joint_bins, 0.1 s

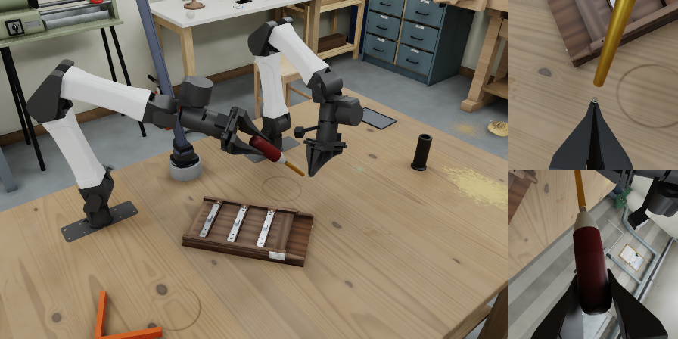R joints 56 -12 123 -6 103 43, 318 61 232, 72 64 -26, -39 69 61, 35. L joints -5 -12 129 48 69 91, 334 221 93, 26 -33 -91, -96 -10 -24, 2. Camera 1027 -464 782, -67 47 -58, 59 81 -2

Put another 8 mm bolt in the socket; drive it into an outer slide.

128 128 128 128 128 128 102 130 127 127 129 128 131 0
